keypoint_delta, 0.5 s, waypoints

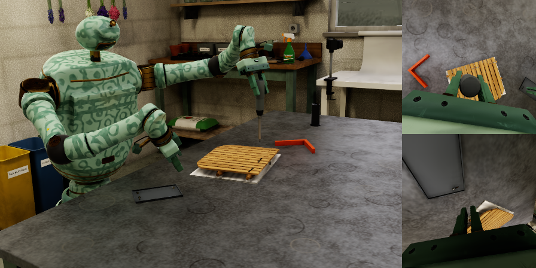R -93 482 1373, 32 86 39, -43 -23 87, 9. L 202 285 1580, 26 91 -34, -80 0 -61, 34. Base. Camera 1314, -1 26 96, 100 4 0

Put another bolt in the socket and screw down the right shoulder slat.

R508505520475517463437535433 L537532529511500507493500497 B500500500
